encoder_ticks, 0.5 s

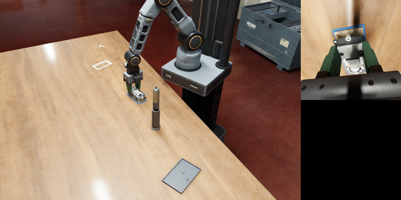R joints 27 29 129 0 21 -102, 367 -153 46, 1 -1 -100, -97 25 -1, 43. Torso joints 474. Base. Camera 1279 721 934, -61 -50 -61, -63 77 0
2352,2380,3519,2049,2282,887,43,474,0,0,2048

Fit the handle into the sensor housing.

2353,2378,3518,2048,2285,887,58,474,0,0,2048
